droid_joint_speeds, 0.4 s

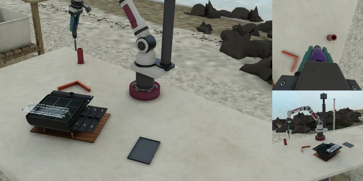R joints 86 29 74 -19 74 -25, 46 -512 272, 4 -25 -97, -99 -15 0, 29. Camera 1178 902 839, -68 -55 -49, -64 77 1

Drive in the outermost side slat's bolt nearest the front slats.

[-0.42, -0.13, 0.21, 0.04, -0.09, -0.05, 1.00]
